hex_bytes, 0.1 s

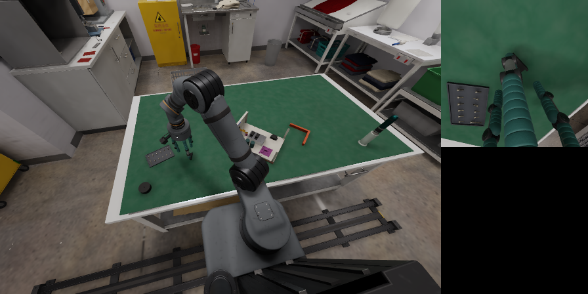R -190 663 472, 0 100 -1, 100 0 -5, 71. Base. Camera 729, 0 80 60, 100 0 0

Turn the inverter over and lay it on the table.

80580680E7FF80081B72C800800800
